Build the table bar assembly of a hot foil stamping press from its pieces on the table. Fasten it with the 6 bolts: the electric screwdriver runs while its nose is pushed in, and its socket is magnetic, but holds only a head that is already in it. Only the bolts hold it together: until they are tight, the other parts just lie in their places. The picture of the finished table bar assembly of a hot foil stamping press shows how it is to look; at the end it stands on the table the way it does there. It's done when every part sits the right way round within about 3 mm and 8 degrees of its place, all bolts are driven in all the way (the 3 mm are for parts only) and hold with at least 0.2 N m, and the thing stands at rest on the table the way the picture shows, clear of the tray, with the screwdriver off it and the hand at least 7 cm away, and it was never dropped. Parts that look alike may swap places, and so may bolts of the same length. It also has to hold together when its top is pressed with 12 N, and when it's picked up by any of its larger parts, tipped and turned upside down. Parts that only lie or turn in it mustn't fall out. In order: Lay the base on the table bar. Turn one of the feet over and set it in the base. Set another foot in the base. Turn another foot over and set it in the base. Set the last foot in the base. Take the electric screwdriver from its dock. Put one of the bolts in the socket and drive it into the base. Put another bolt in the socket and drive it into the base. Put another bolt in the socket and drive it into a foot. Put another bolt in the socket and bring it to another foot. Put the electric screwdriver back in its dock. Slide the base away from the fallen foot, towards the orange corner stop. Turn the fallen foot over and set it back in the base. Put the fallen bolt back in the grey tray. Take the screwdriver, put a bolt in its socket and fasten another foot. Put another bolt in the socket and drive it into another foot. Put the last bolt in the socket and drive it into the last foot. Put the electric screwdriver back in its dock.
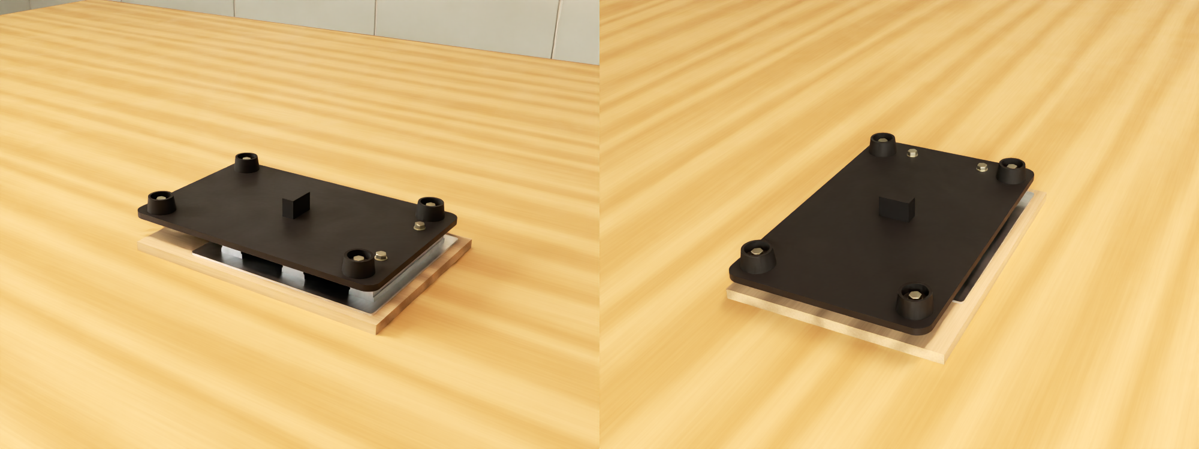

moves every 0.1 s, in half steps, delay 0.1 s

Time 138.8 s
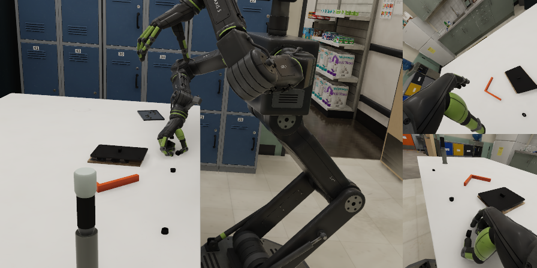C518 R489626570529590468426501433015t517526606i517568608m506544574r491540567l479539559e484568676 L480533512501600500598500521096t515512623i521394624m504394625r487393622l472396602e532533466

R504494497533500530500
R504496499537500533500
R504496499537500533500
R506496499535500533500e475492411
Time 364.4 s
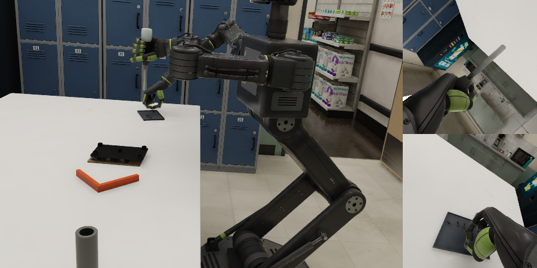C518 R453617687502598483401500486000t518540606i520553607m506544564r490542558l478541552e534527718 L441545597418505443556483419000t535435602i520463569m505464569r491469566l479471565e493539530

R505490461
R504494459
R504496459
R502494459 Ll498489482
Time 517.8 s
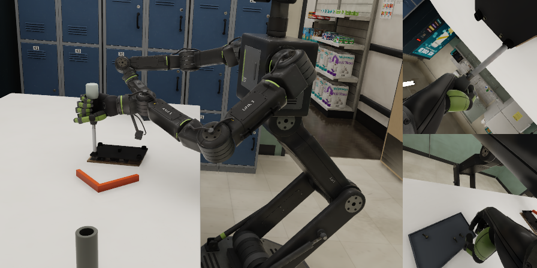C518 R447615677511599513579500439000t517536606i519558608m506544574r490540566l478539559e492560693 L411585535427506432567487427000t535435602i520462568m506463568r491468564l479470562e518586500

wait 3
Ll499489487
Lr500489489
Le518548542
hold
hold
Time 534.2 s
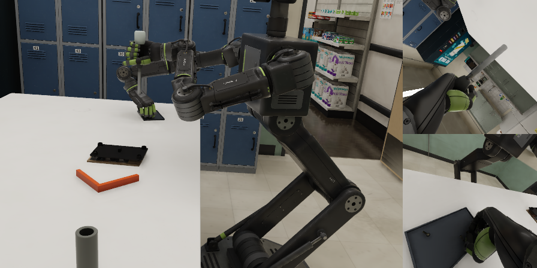C518 R449625678511599513579500438000t518536606i519558608m506544574r490540566l478539559e492561692 L437546592419504442558488419000t535435602i520462568m506463568r491468564l478470562e498567531

L518490526e488460512
L512494514t499497497
Lm499494490
R502498498 L502498498502502498500
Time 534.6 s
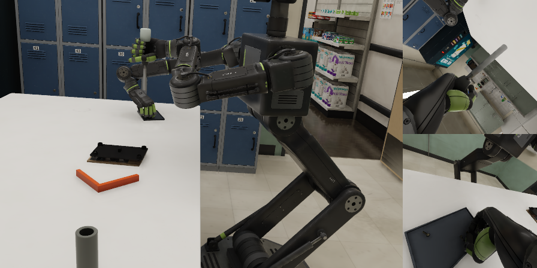C518 R449625678511599513579500438001t517535606i519558608m506544574r490540566l478539559e492561692 L440545597418504443557488418000t535434602i520462568m506463568r491468564l478470562e496559534

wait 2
Lt499498499m500494490
R502498500
Li500493488
R500498500
hold
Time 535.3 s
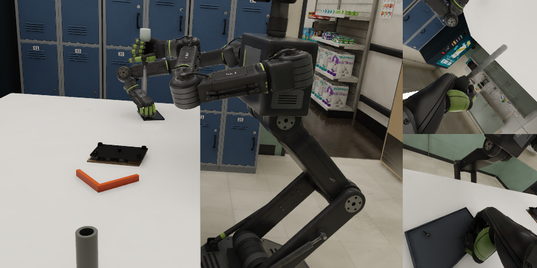C518 R449625678511599513579500438001t518535606i519558608m506544574r490540566l478539559e492561692 L440545597418505443556488418000t535435601i520461568m505463568r491468564l478470562e496559534

R502500500 Li501493488
Rt499500501i500499500 Lm501494490
R504498499t500501500
Rt500503499i500497499m500500497r500500497l501501498
Lt499498499
R502494498m500500497r500500497l501500497
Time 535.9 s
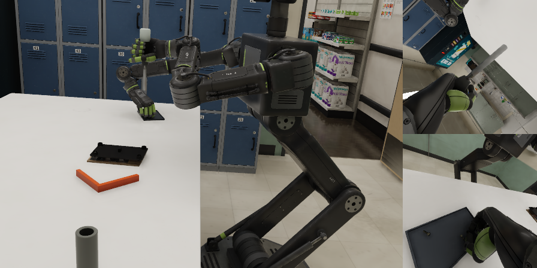C518 R449625678511599513579500438000t518537606i519557607m506544574r490540565l479539559e492562692 L440545597418505443556488418000t535435601i520461568m506463568r491468564l478470562e496559534

R502494498t500502499i500499499m500500497r500500497l500500498
R504502497i500499500m500500497r500500497l500500498
Rt500501500i500499500m500500497r500500497l500500498
R502494500t500501500i500499500m500500497r500501498l500501498 Lm500494490
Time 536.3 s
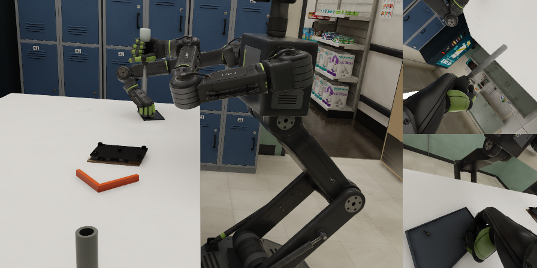C518 R449626678511599513579500438000t518539604i519555606m507544569r491540561l479540556e492562692 L440545597418505443556488418000t535435602i520461568m506463568r491468564l478470562e496559534

Ri500499500m500500497
Rt500501500m500501498r499501499l500501499 Li502493488
Rt500501500i500499500r499501499
hold
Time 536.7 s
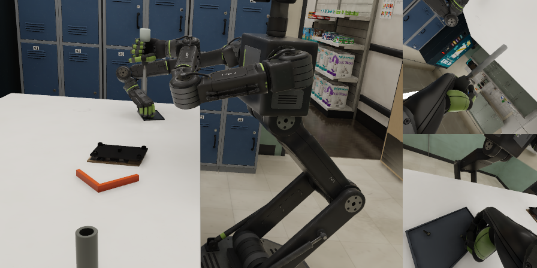C518 R449625678511599513579500438000t518540605i519554606m507544565r490541559l479541553e492562692 L440545597418505443556488418000t535435602i520462568m506463568r491468564l478470562e496559534

Rt500501500i500498500r500501499
R502496498 Li501493488
Rt500502500
hold
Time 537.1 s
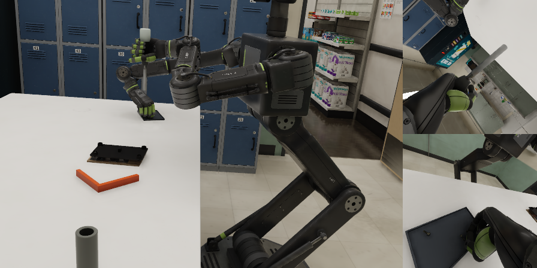C518 R448625678511599513579500438000t518540605i519553607m507545565r490542558l479541553e492562692 L440545597418505443556488418000t535435602i520462568m506463568r491468564l478470562e496559534

R502498500i500498499
R502500500t500503499
hold
hold
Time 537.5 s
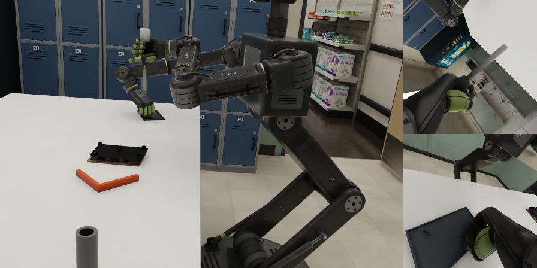C518 R448625678511599513579500438000t518540605i519554607m507545565r490542558l479541553e492562692 L440545597418505443556488418000t535435602i520462568m506463568r491468564l478470562e496559534

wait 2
Lm499494490
Lr500489489
hold
Lm500494490
hold
Ri501497498 Lr499489489
R502490498l500500499
R502482498m500500499
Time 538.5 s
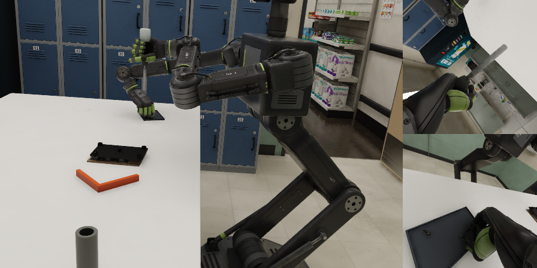C518 R448625678511599513579500438000t518541605i519554607m507545565r490542558l479541553e492562692 L440545597418505443556488418000t535435602i520462568m505463568r491468564l478470562e496559534

R504474497
R504468497r500501499
R503462490 Li500493488r498489489
R503460479
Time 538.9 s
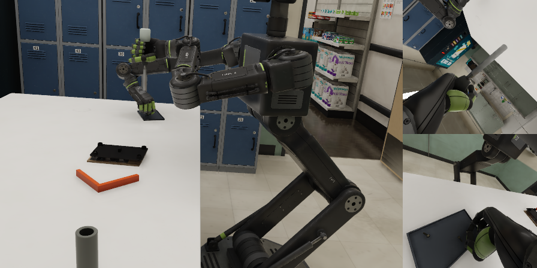C518 R448620677511599513579500438000t518541605i519554607m507545564r490542557l478541552e493559693 L440545597418505443556488418000t535435602i520462568m505463568r491468564l478470562e496559534

R505472463 Lm501494490
R507486451 Li501493488
R507492451 Lt500498499
R505494463t501502499
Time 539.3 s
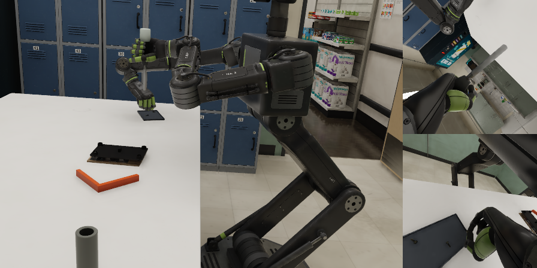C518 R449615670511599513579500438000t518541605i519554607m507545564r490543557l478541552e492559693 L440545597418505443556488418000t535435602i520461568m506463568r491468564l478470562e496559534

R503496479
Lm500494490
hold
Lt499497499
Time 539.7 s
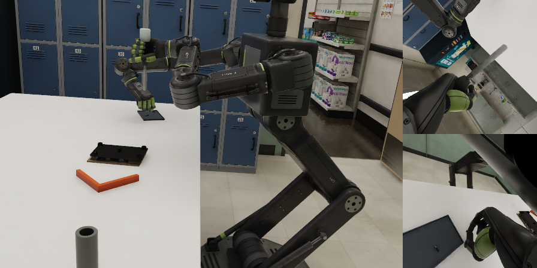C518 R449615665511599513579500438000t518541606i519554607m507545564r490543557l478541552e492560692 L440545597418505443556488418000t535435602i520461568m506463568r491468564l478470562e496559534

hold
hold
hold
Lt499497498r499489489
Li502493488l499489487
hold
hold
Li501493488
Lt499497497
hold
hold
hold
hold
hold
hold
Lt499498499
Lm499494490
hold
hold
Lm500494490
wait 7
Lm501494490r500489490
hold
hold
Li500493488
Lm500494490r499489489
hold
Li501493488
hold
Lr498489489
hold
hold
hold
Lt498498499
R504496497
R503494493504504497500e495492497
R502492488507510495500 Lt499498499
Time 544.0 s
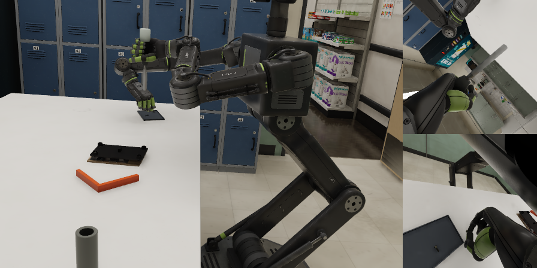C518 R449615665511599513579499438000t518541606i519554607m507545564r490543557l478541552e492560692 L440545597418505443556488418000t534435602i520461568m506463568r491468564l478470562e496559534

R503488481511516492500e488490488
R505486479513520490500 Lr499489489
R503484477514522488500
R503484477514524484500 Lm499494490
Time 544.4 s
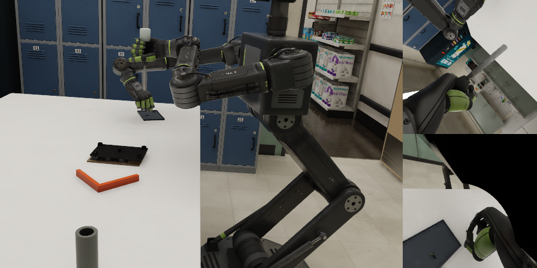C518 R450613662520596520570500428000t518541606i519554607m507545564r490543557l478541552e489558689 L440545597418505443556488418000t534435602i520461568m506463568r491468564l478470562e496559533

R503482477514526484500e481492480
R505480475514526484500
R505480475512526482500e483492480 Li502493488m500494490
R503480475512526482500
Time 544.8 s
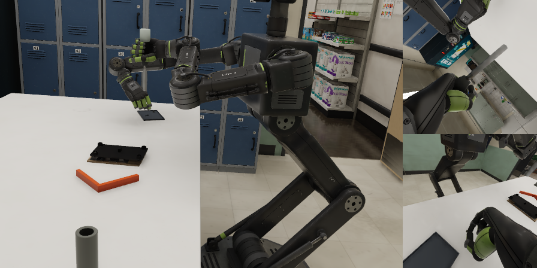C518 R450609657537590524555500416000t518541606i519554607m507545564r490543557l478541552e485556685 L440545597418505443556488418000t534435602i520461568m505463568r491468564l478470562e496559534

R503480475512524482500
R503482475509524480500
R503484475507526479500
R505486475507526479500 Li501493488
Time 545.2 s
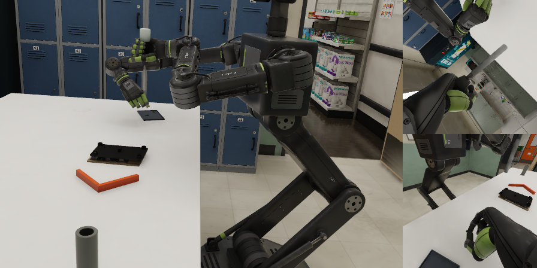C518 R451605652552582522540500408000t518541606i519554607m507545564r490543557l478541552e483556682 L440545597418505443556488418000t534435602i520462568m505463568r491468564l478470562e496559534

R505484475507526479500
R503482475507526481500 Lt500497498m501494490
R504482473505526479500
R506484473503526479500
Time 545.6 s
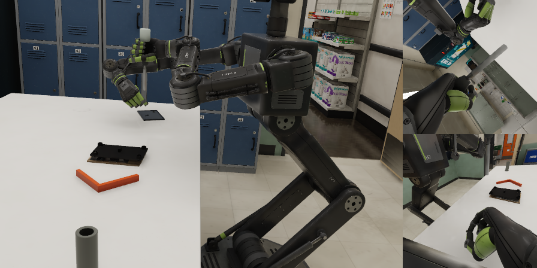C518 R451602647568572514521500402000t518541606i519554607m507545564r490543557l478541552e482558679 L440545597418505443556488418000t535435602i520462568m505463568r491468564l478470562e496559534

R506486475503524479500e500502498
R507486477501524478500 Lm500494490
R505484477501526478500
R506484475499526480500
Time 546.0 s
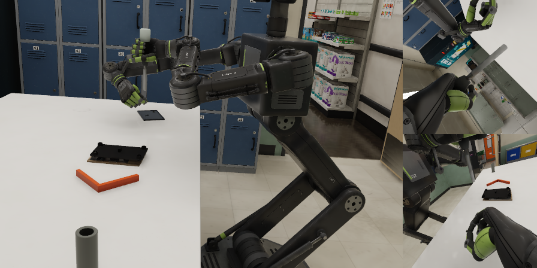C518 R453598640582557499499499400000t518541606i519554607m507545564r490543557l478541552e482559679 L440545597418505443556488418000t535435602i520462568m506463568r491468564l478470562e496559534

R506484475497526480500
R505486477497524480500
R505488477497524480500
R506488475495524479500
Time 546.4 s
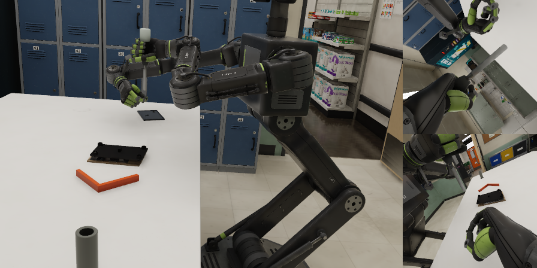C518 R453595635588545484482499402000t518541606i519554607m507545564r490543557l478541552e485561682 L440545597418505443556488418000t535435602i520462568m506463568r491468564l478470562e496559534

R506488475495524479500
R506490473495524480500i500497499
R508490473493526481500e525522523 Lt499497498
R508488475492524483500 Lr499489488
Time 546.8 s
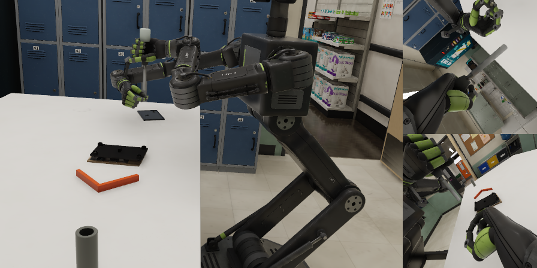C518 R454593629589530467465500406000t518540606i519553607m507545564r490543557l478541552e488564686 L440545597418505443556488418000t535435602i520462568m506463568r491468564l478470562e496559534

R508490475492522483500t500503498e529528520
R508492475492522485500e531534516
R507494479492520487500
R504492483492516489500e523524509
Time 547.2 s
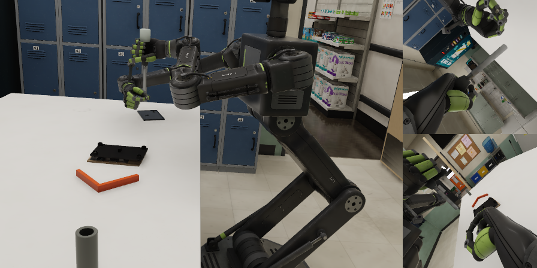C518 R455591623585516450449500414000t518540606i519553607m507545564r490543557l478541552e495570691 L440545597418505443556488418000t535435602i520462567m506463568r491468564l478470562e496559534

R506494485492514489500e523530507 Lr499489489
R506494485492514489500e525528506 Lm499494490
R504492485493516491500e525526505 Lt498497499i500493488
R504494483493514491500
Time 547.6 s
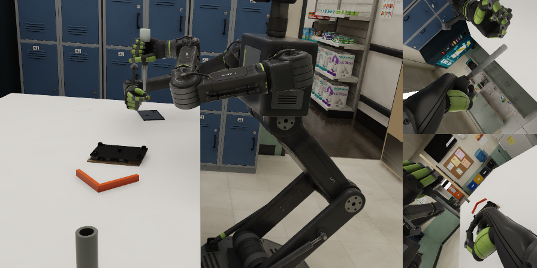C518 R455589619579505438438500421000t518540606i519553607m507545564r490543557l478541552e502577693 L440545597418505443556488418000t535435602i520462567m505463568r491468564l478470562e496559534

R506494483493514491500e523524503 Lm500494490
R506492483493514491500 Li501493488
R506494485493514491500e523522505 Lt499497498
R506494485493514493500
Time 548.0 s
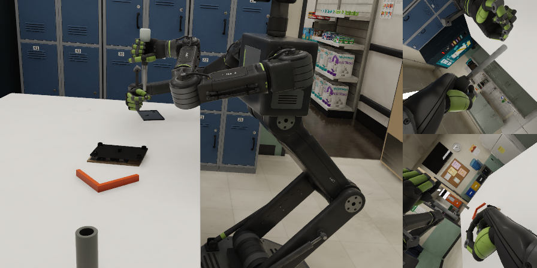C518 R455588615573497431431500427000t518540606i519553607m507545564r490543557l478541552e506580694 L440545597418505443556488418000t534435603i520461568m505463568r491468564l478470562e496559534

R506494483491514493500e522522499
R504492483491514493500
R506494483493512493500e522522497
R506494483491512493500 Lt499497497
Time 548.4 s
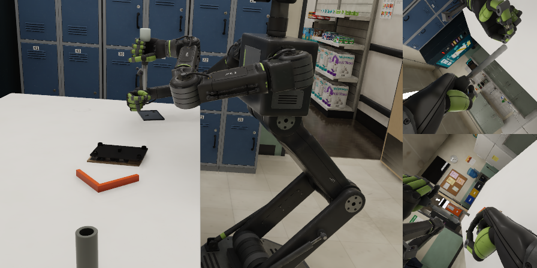C518 R455587612565488425424499435000t518540606i519553607m507545564r490543557l478541552e511585694 L440545597418505443556488418000t534435602i520461568m505463568r491468564l478470562e496559534

R506494483491514493500e523524495 Lm501494490
R506490483491514493500
R506490483491514493500e527528490 Li502493488
R506492485491514493500e530536484
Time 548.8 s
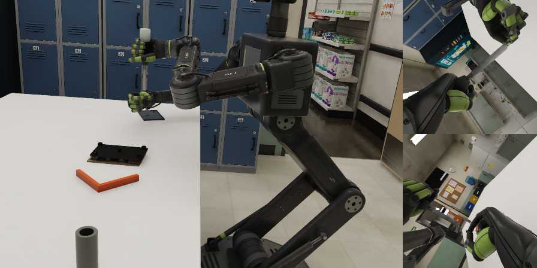C518 R456585608556480420418500443000t518540606i519553607m507545564r490543557l478541552e516589694 L440545597418505443556488418000t534434601i520461568m506463568r491468564l478470562e496559534

R504494487491512493500 Ll500489487
R504492487493508495500e520522485
R503494492496504499500 Lt499498499m500494490
Li501493488
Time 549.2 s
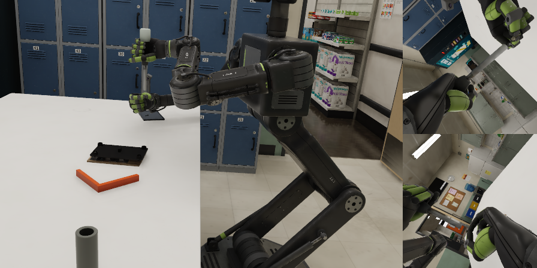C518 R456584605548472417413500450000t518540606i519553607m507545564r490543557l478541552e522596690 L440545597418505443556488418000t534434601i520462567m506463568r491468564l479470562e496559534

hold
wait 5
Lr499489490l499489488
hold
Lt500498499
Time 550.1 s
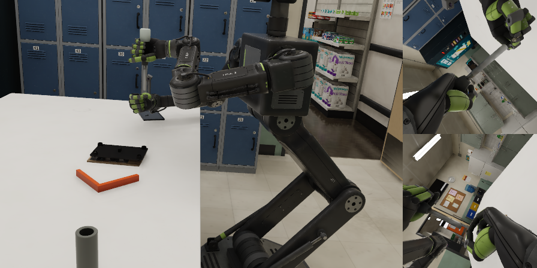C518 R456584605547472417413500451000t518540606i519553607m507545564r490543557l478541552e522596690 L440545597418505443556488418000t535435602i520462567m506463568r491468564l479469562e496559534

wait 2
Lm499494490
hold
L504498497l499490487
L508504497m500494490e499496496
L510508497
Lr498489489
